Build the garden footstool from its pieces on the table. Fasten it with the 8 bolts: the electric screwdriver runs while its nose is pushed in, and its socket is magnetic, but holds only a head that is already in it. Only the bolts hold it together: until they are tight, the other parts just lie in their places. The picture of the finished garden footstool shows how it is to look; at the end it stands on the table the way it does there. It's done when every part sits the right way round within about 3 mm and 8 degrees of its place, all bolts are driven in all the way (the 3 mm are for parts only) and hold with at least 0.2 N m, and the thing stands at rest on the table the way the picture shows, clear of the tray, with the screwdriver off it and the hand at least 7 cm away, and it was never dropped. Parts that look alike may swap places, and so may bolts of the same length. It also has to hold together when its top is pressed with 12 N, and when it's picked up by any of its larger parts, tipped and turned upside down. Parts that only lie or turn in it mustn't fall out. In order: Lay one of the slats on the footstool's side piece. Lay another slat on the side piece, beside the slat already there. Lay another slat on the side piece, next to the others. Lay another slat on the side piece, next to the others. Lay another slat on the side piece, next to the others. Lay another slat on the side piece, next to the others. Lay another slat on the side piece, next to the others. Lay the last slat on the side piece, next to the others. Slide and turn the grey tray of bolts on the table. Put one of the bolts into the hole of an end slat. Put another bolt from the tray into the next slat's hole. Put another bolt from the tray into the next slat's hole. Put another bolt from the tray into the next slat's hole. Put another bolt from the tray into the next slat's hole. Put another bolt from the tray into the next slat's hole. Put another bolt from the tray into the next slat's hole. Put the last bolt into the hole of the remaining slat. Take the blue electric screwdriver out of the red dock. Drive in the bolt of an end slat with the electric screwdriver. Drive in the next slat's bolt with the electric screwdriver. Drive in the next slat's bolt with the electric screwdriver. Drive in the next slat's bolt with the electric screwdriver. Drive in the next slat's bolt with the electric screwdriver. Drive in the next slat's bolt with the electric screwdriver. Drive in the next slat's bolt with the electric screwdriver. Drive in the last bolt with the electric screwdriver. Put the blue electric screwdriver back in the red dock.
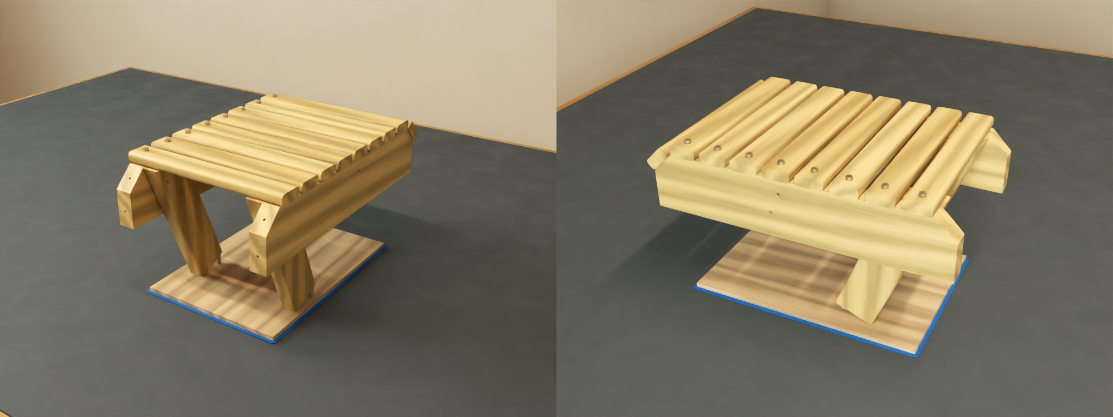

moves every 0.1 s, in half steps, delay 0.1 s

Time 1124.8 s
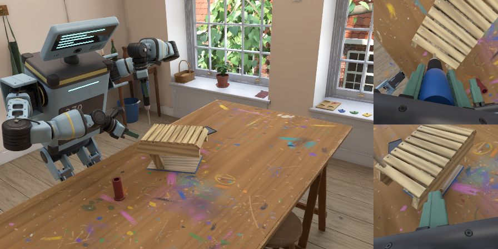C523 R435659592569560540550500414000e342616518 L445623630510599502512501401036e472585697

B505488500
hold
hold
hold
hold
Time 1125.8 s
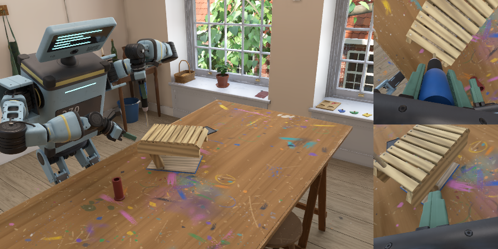C523 R435659589569560540550500414000e341616515 L445623627510599502512501401036e471585694

hold
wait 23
R495498495500502502500 L498498491500502500500e497492493
R489498485499504506500 L497498477500506502500e495480485
R475496471498508512500 L492496458500510502500
R466492454497512516500 L488494436500516502500e493482444
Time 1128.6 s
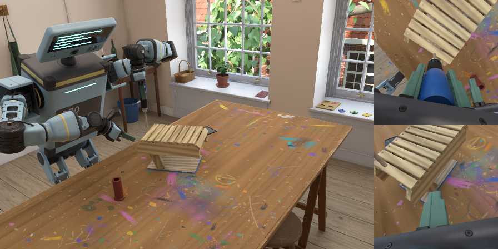C523 R432658586568563537548501412000e338613514 L444622622509600501507500400036e470582690

R452502443500516522500e456474483 L482504419501520504500
R448486432497520524500 L475496403499522504500e486490409
R439496429496522530500 L469504400502524502500
R446474424495522525500 L468486394496524499500
R439494427496520530500 L465508399500522502500
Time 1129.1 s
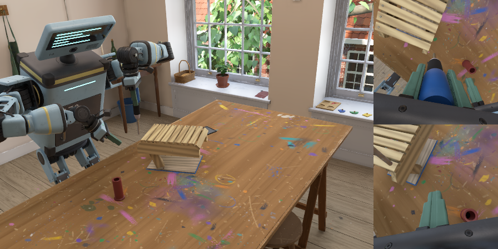C523 R417656568556579524529508405000e324603510 L437623596506600500486501401036e466581665

R441486427496520528500 L465502399498522502500e461498411
R439486429496520528500 L461506400498524500500
R439488429496520528500 L458510404498526500500
R441488427494522527500 L453518409496526499500
R443488427494522527500 L450528414496528497500e447512428
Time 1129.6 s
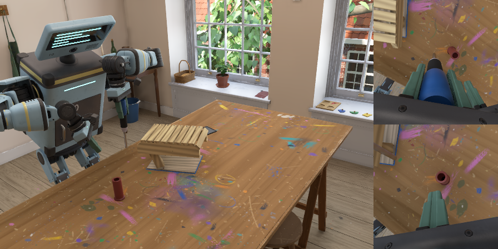C523 R399653546535593510505509401000e310598510 L424627567506600497461500408036e453584640

R443486427496520528500e465486501 L451540431496530497500
R439486427496520528500 L452550445497532495500
R439478427494522527500 L460548463497528495500
R437488428494522527500 L473558480498522498500
R446486436495518525500e481490504 L486544491498514500500
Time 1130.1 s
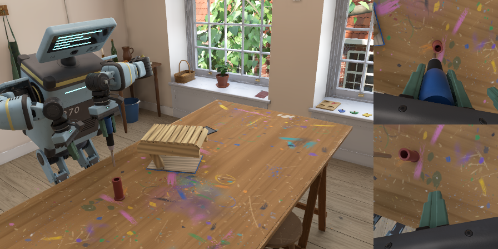C523 R383649528514599503486505401000e300596510 L415640556508599494441500420036e444591628

R454488446495516524500 L493528496498506500500
R465490460496512518500 L498512500500502500500
R475498473498508512500
R487496483499506506500
hold
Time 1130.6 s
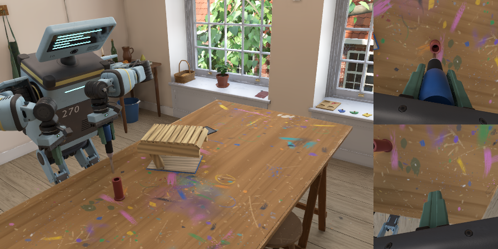C523 R375647518500600501475501403000e298595511 L413644555508599494438500422036e444593628

L500498502
hold
R500500500
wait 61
L500498498
L503502496
L505508495
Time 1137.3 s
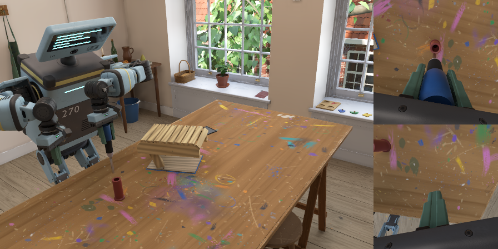C523 R375647518500600500475500403000e298595511 L414645555508599494438500421036e443593628

L509516494
L512522492
L512530492
L510538492
L507546493
